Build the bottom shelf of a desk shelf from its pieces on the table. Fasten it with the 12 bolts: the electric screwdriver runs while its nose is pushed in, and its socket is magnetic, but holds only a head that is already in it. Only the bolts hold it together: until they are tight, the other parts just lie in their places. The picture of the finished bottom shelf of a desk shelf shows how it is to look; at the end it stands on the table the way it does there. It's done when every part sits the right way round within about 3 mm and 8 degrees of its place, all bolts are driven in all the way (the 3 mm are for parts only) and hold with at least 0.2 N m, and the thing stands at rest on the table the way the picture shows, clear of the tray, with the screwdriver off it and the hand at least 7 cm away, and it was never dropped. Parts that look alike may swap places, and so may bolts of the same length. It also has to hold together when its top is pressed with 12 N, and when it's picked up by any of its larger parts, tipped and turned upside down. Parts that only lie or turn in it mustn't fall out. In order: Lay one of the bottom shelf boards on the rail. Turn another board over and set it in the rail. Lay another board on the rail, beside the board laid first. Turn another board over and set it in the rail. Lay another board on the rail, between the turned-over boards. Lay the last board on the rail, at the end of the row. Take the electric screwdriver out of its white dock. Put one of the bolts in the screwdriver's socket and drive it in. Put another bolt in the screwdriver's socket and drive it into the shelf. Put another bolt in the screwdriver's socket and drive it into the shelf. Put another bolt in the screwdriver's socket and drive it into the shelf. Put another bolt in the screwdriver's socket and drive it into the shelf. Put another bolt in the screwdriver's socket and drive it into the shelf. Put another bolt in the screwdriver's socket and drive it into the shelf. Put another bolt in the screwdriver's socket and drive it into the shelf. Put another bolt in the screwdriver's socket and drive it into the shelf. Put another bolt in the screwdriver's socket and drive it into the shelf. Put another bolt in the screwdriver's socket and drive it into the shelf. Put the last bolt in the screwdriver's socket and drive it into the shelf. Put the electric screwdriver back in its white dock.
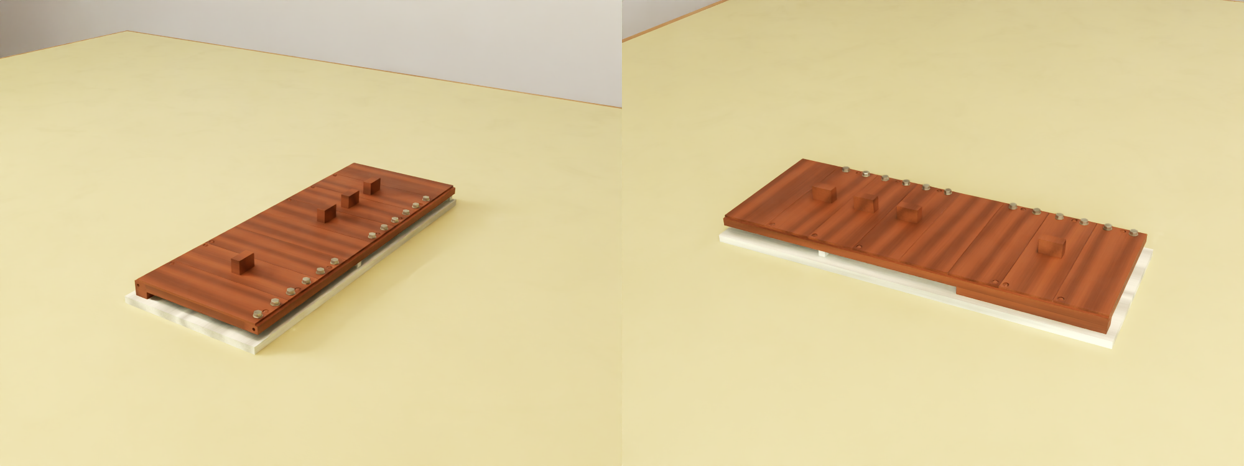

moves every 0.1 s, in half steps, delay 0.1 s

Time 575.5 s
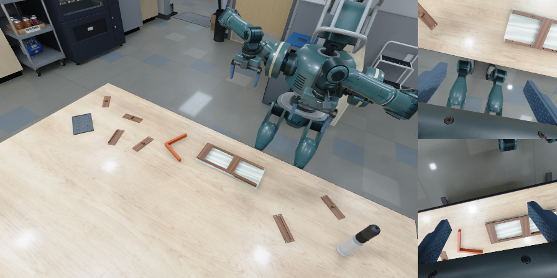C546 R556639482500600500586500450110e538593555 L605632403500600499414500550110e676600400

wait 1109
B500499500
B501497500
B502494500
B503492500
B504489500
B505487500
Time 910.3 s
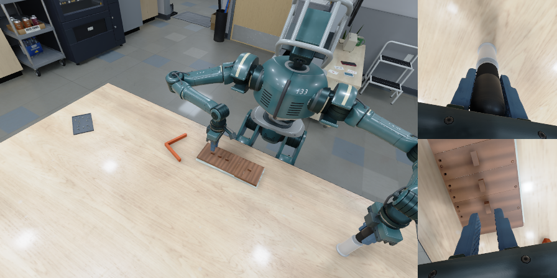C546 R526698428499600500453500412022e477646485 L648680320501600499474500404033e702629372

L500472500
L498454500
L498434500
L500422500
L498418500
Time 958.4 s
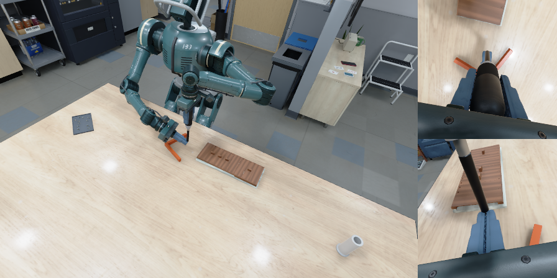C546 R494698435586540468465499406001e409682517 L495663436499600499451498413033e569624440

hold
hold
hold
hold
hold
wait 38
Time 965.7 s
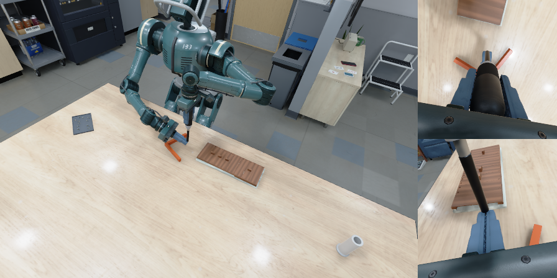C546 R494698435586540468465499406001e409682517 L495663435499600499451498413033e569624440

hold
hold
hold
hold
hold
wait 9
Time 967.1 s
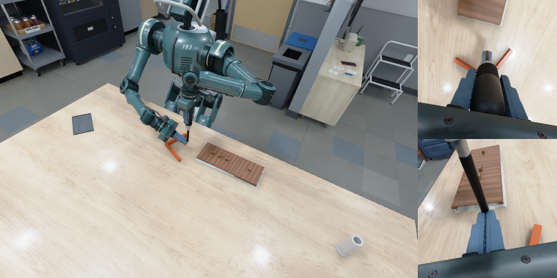C546 R494698435586540468465499406001e409682517 L495663435499600499451498413033e569624440

hold
hold
hold
hold
hold
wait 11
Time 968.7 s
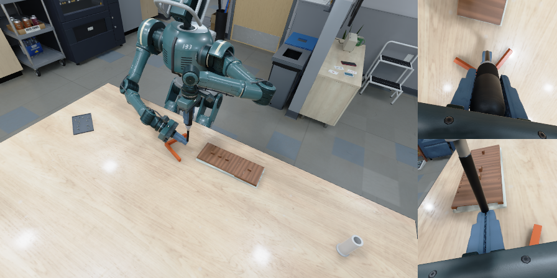C546 R494698435586540468465499406001e409682517 L495663435499600499451498413033e569624440

hold
hold
hold
hold
hold
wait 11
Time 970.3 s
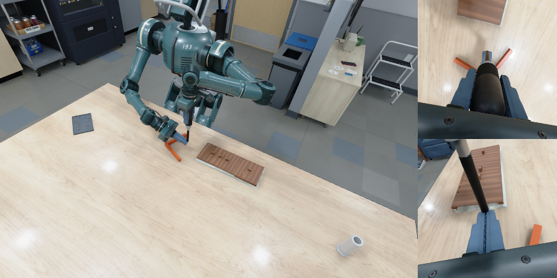C546 R494698435586540468465499406001e409682517 L495663435499600499451498413033e569624440

hold
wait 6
R500500500500500500514
R500500500502500500508
hold
hold
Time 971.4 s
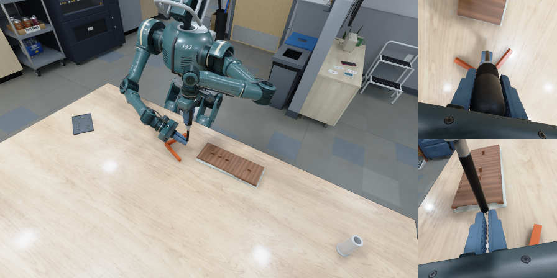C546 R494698435586541468465500406008e409681517 L495663436499600499451499413033e569624440

hold
R496498502 L500494500
R490496506 L502488500
R476494508498500502500 L518484496
R460492512498498504500 L542484489
R440488515496496512500 L568484481
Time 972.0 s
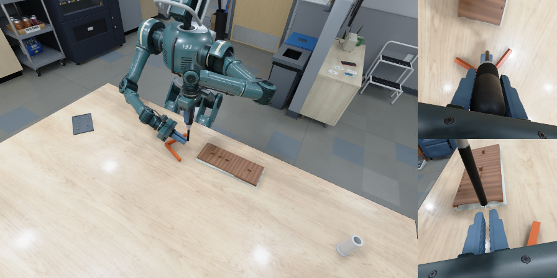C546 R490697436585541468465499406008e405681519 L498661435499600499451498413033e572624442

R424488519494496522500 L588484475500502500500
R412488521492494530500 L596486473
R404488523490492532500 L596488473
R402490521490490534500 L594494473500500498500
R404494519492488534500 L596500473
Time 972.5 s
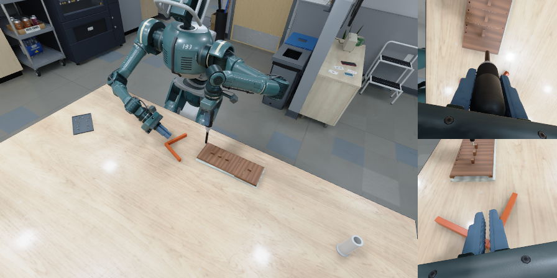C546 R467694441575558469472485405008e387672524 L522658428499600499450498413033e590625456

R402496521494488536500 L598502473500502498500
R402498523494488534500 L596504475e539512554
R400498523494486534500 L594506475
R400500523496484534500 L596508471
R400498523496484534500 L598510471500502498500
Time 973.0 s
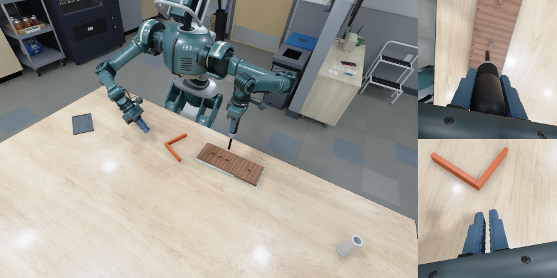C546 R440693447556578472491472404008e374661530 L548659421500600499449499414033e601627471

R396502523498484534500 L596516475e520508540
R396502521500484536500 L594520477
R398504519500484534500 L592524475
R398506521500482534500 L588524475
R398510523502482534500 L580526479e506506516
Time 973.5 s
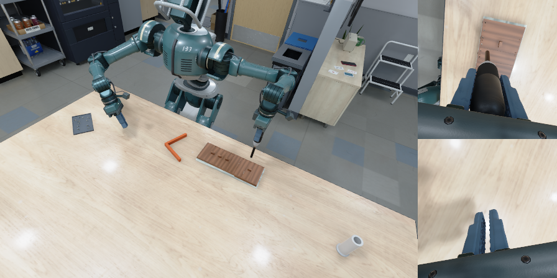C546 R412694453533592477515471406008e367653537 L575665414500600499449500414033e605627480

R398512523504482534500e486470522 L560526485
R400514523506482532500 L532524492500502498500e504504506
R398516523506480532500e490476520 L512520498
R402522523506480530500 L502516500e502510504
R400518521506482530500e492482516 L500506502
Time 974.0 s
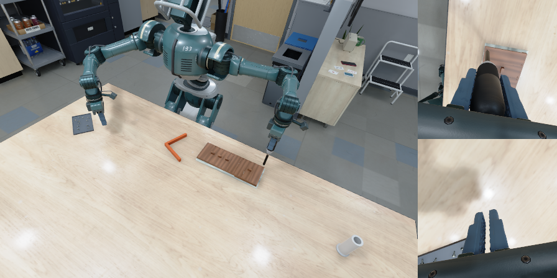C546 R385697459507598484540483410008e363648542 L586671411501600500448500415033e606627482

R398522523510482532500 L500502502e500510502
R414520517508484528500e496488508
R436532515508488520500 Le500508500
R462530508504492512500e502500502
R486530504 Le500508500
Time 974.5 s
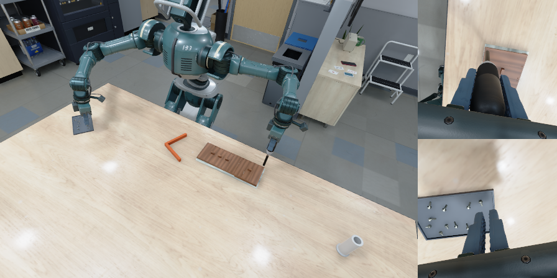C546 R362705464486599491554500416008e362647544 L586673411501600499448500415033e606627482

R498516498e502502500
Le500508500
hold
hold
hold
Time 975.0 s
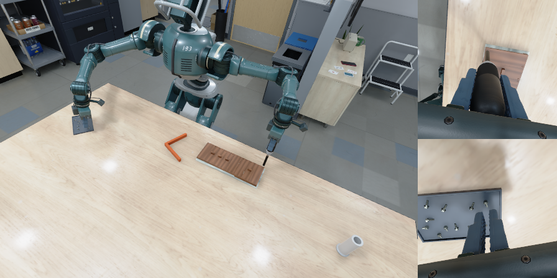C546 R362708464485598491555501417008e362648544 L586673411501600499448500415033e606628482

hold
hold
hold
hold
hold
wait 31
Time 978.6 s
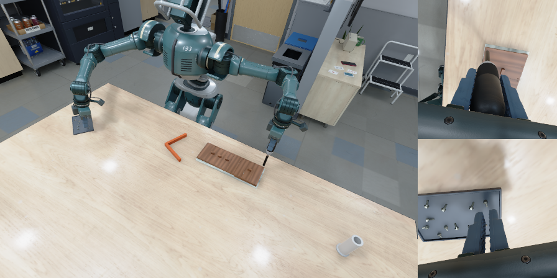C546 R362708464485598491555500417008e362648544 L586672411501600499448500415033e606628482

hold
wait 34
R500502500
R500506500 L498500500
R500512498 L498504500
R500520500 L498506502
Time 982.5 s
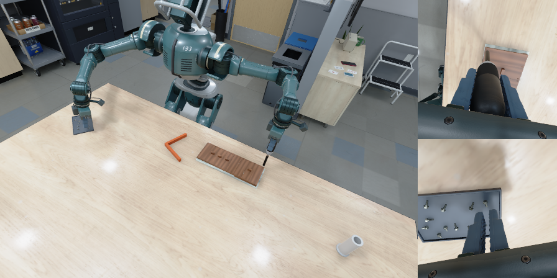C546 R362708464485598491555500417008e362648544 L586673411501600499448500415033e606628482

R500522500 L500506502
R500518500 L500504500
R500510500 L498502498
R500506500 L498500498
R500504500500500500492 L500498498
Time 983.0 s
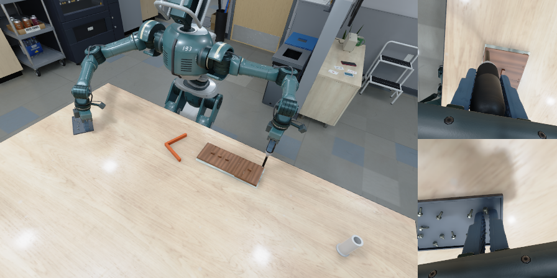C546 R362713464485598491555501416008e363650544 L585674411501600500448500415033e606628482

L502498500
L502498502
L502498504498500500500
L498498504
hold
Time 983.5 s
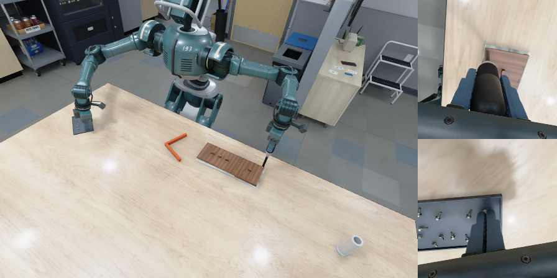C546 R362713464485598490555500417002e363650544 L586675411501600499448500415033e606628483

L496500500
L496500498
L498498496
hold
hold
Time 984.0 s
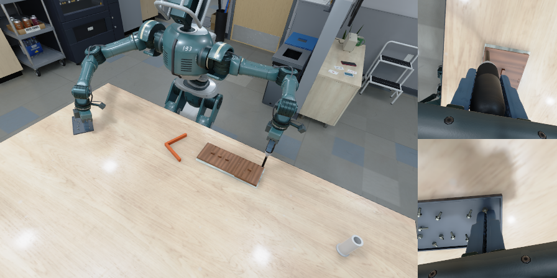C546 R362713464485598490555500416002e363650544 L585675411501600499448500415033e606628483

L500500500
hold
hold
L500498502
hold
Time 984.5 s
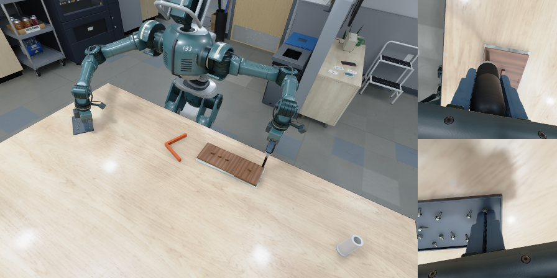C546 R362713464485598490555500416002e363650544 L585675411501600499448500415033e606628483

hold
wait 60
R500502500
R500492500
R504480500500502498500 L500500500
R516468496498504494500 L500502500
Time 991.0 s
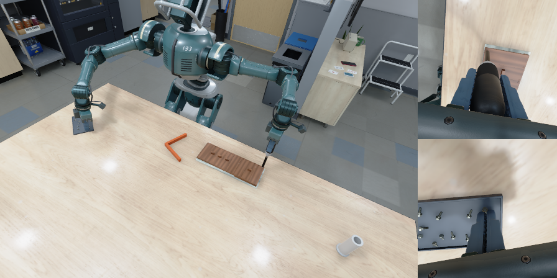C546 R362712464485598491555501417002e363650544 L585675411501600499448500415033e606628483

R534466490496506490500 L500506500
R562472483494512482500 L500506500
R588480479492516476500 L500508500
R600484479492518472500 L500510500
R606484479492518470500 L500510500
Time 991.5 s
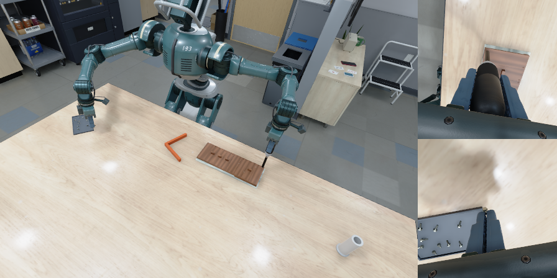C546 R378704460499599486545488411002e364650541 L585676411501600499448499415033e606628483

R604482477494518470500
R600484477494516470500 L500510500
R598486475496516470500
R598488475496518470500 L500510502
R602492475498518470500
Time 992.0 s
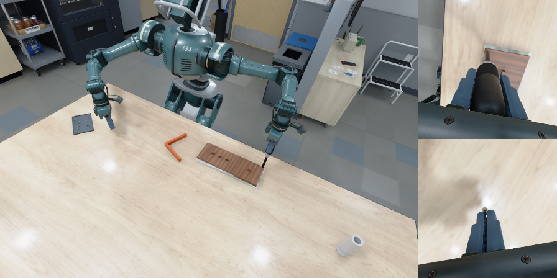C546 R405700454524595480524474407002e368655536 L585676411501600498448499415033e606628483

R602494475498516468500
R602492475500516468500 L500510500
R604492477500516468500
R604492479502514468500
R602492479502514468500 L500510500
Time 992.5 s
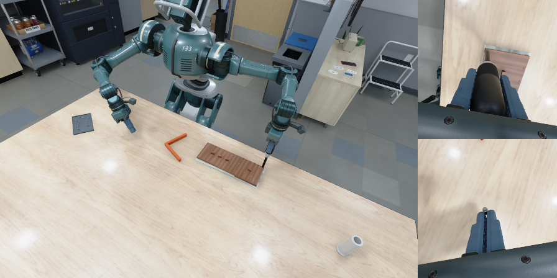C546 R433698448547584474501470405002e376663528 L585677411501600498448499415033e606628483

R600494477504514468500
R600496477504512468500
R600500475504512468500
R600504475506512468500 L500512500
R600504475508512468500 L500510498
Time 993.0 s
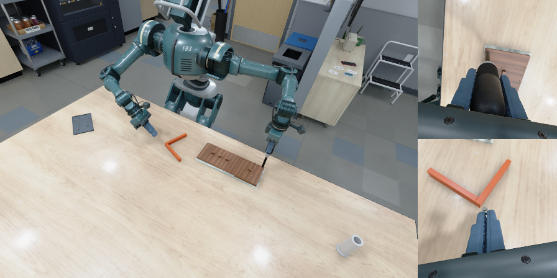C546 R458697442565570471483476404002e385670523 L585677411501600499448500415033e606628483

R598504475508510468500
R596506475508510468500
R592506477508508470500
R582506479508506472500 L500510498
R568506483506506478500
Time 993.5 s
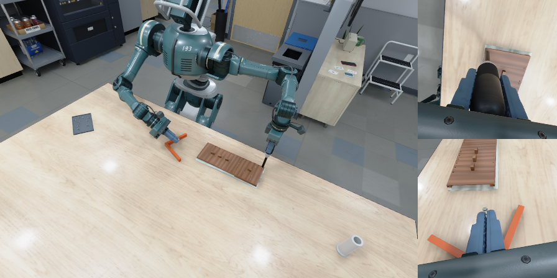C546 R487698435582549470469494405002e405681516 L585677411501600499448500415033e606628483

R548504489504504484500 L500510500
R528504494502502490500
R512502496 L502512498
hold
hold
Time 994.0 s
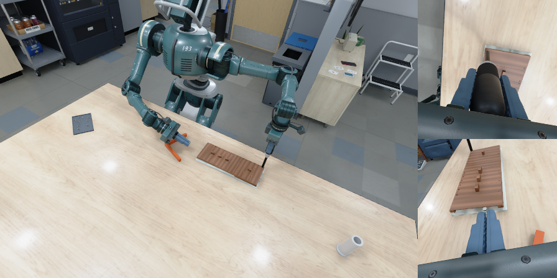C546 R497699433586540469466500406002e411683515 L585677411501600499448500415033e606628483

L500512500
hold
hold
hold
hold
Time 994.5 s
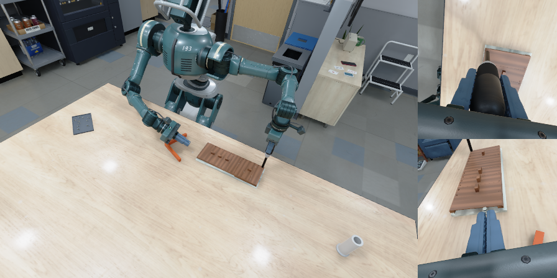C546 R497699433586540469466500406002e411683515 L585677411501600499448500415033e606628483

hold
hold
hold
hold
hold
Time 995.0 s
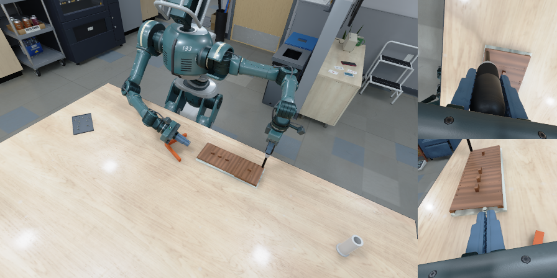C546 R497699433586540469466500406002e411683515 L585677411501600499448500415033e606628483

hold
hold
hold
hold
hold
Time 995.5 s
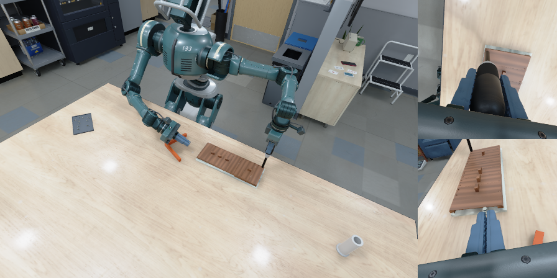C546 R496699433586540469466500406002e411683515 L585678411501600499448500415033e606628483

hold
hold
hold
hold
hold
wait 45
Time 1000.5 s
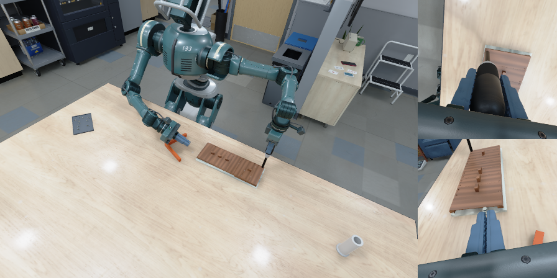C546 R497699433586540469466500406002e411683515 L585678411501600499448500415033e606628483

hold
hold
hold
L500506500
L500504498
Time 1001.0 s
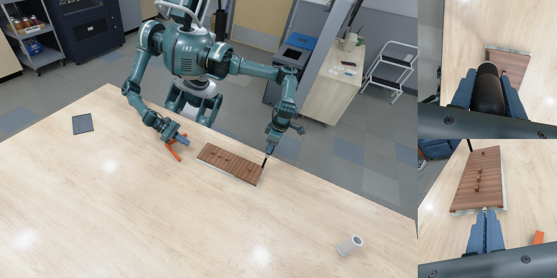C546 R497699433586540469466500406002e411683515 L585677411501600499448500415033e606628483

L502502498
L502500498502500502500
L508500494504500508500
L516502492508500514500
L524504486512500520500
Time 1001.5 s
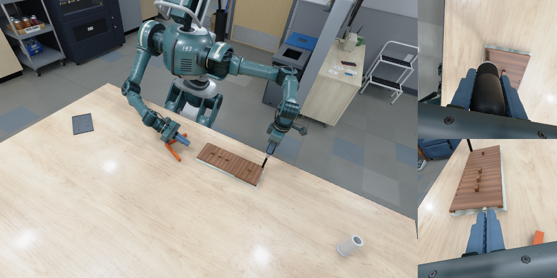C546 R497699433586540469466500406002e411683515 L587677410495600502448499415033e606628482

L530506482514500524500
L532508480516500526500
L532508480516500526500
L528510484514500524500
L522508488510500518500
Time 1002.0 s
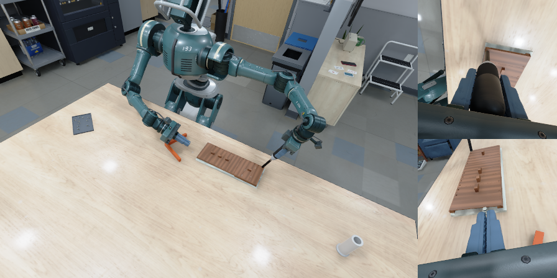C546 R497699433586540469466500406002e411683515 L595678406472595516448499415033e602629473

L514504492506500512500
L508498496504500506500
L504484498
L500468498498500498500
L480464504496498494500
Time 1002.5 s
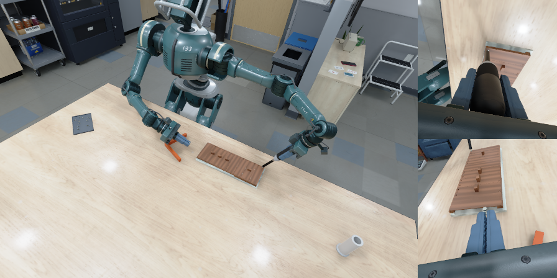C546 R497699433586540469466500406002e411683515 L597676404465592520448499414033e598629466

L452466515494496494500
L430470527492492494500
L416472531490490494500
L410474535490492494500e521506546
L404474539490492494500
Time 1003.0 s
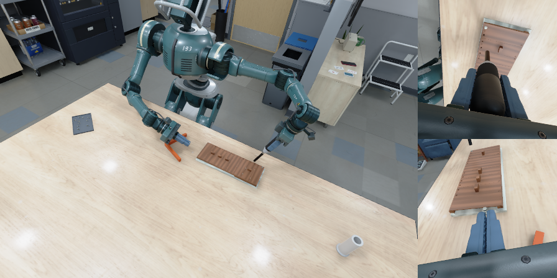C546 R497699433586540469466500406002e411683515 L578668411471595510453495412033e604629478

L404476539490490494500
L404476537490490494500
L404480535490490494500
L404482535488490494500
L402482537488490494500
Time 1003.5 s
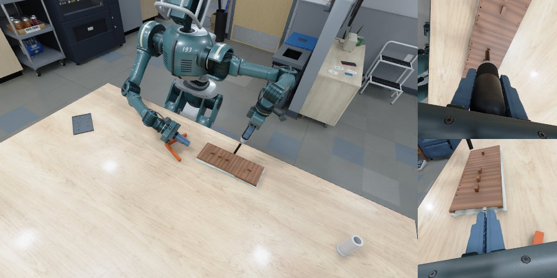C546 R497699433586540469466500406002e411684515 L552663421478597497461488409033e606629482

L402482539490490494500
L402484539490492494500
L408484537488492494500
L406484537488490496500
L404486539488490496500e451490423
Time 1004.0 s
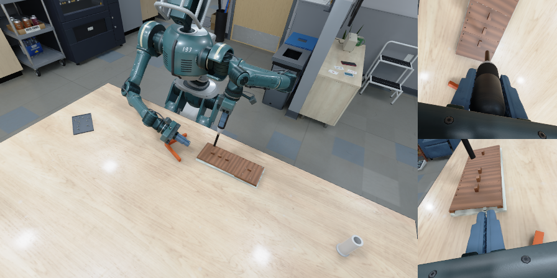C546 R497699433586540469466500406002e411684515 L529659430484598486468481407033e602628473

L404490539488492494500e437484413
Re502502502 L406492539488492494500e423482411
L420500533490492496500
L440504521492492498500
L464510514496496500500
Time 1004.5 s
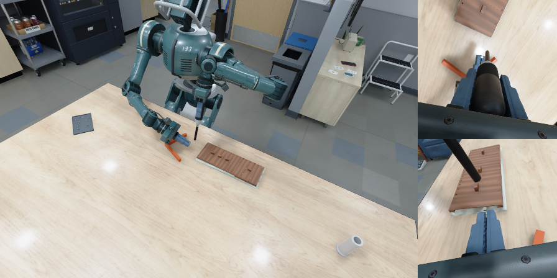C546 R496699433586540469466500406002e412683515 L503658440491596474475472407033e581625448

L484512508
L496508502500500500500
hold
hold
hold
hold
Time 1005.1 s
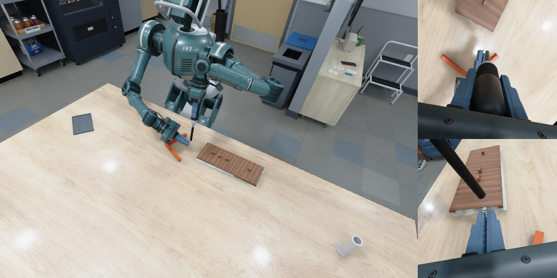C546 R497699433586540469466500406002e412683515 L501660441491596474475472407033e579625446

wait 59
L500500500
L500504502500500502500
L502508504
L502512506498498504500
L500516506498498506500
L500514504500498506500
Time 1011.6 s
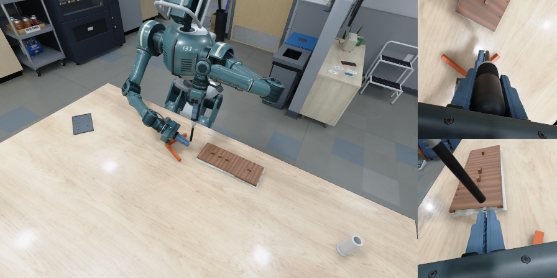C546 R497699433586540469466500406002e412683515 L502662442490596473476471407033e580626447

L502510500500496504500
L500506500500496502500
R500498500 L498502498
L498500496502498500500
L498500494504496500500
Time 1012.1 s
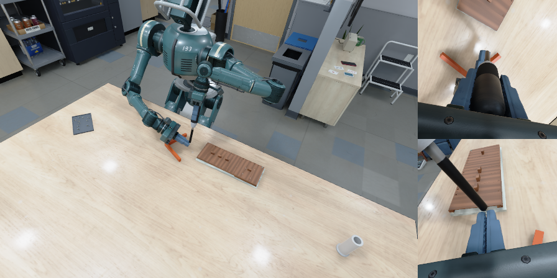C546 R496699433586541469466500406002e412683515 L501665442487595473479471407033e582627448

L496498488508496496500
L492496482514496494500
L490496476518496492500
L490496474520498492500
L492498476520496492500
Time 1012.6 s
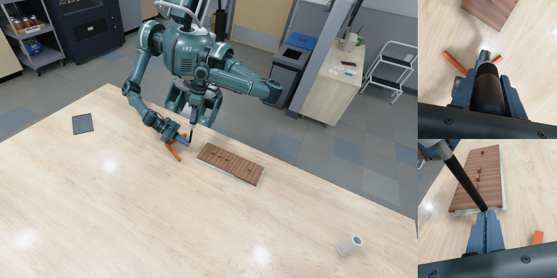C546 R497699433586541469466500406002e412683515 L500664438492598484481483403033e578627445

L492498480518494494500
L494500486512488496500
L498500492506480498500
L500500498502476500500
L502500500500474500500
